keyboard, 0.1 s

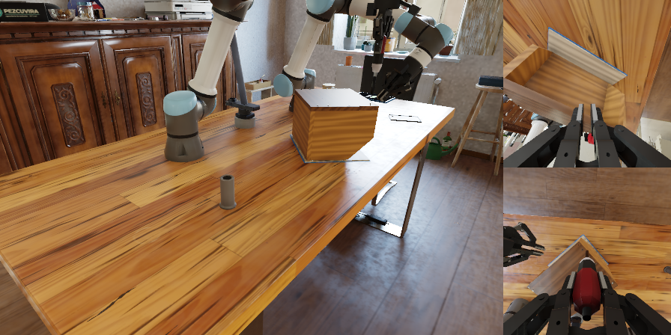R 405 85 1084, 0 100 0, -59 0 -81, 30. L 504 271 1223, -64 76 -10, 46 29 -84, 10. Camera 489, 0 43 90, 100 -1 0

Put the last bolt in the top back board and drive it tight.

R> d3 f5 w4 x10 L> d10 f6 w18 i3 q1 l1
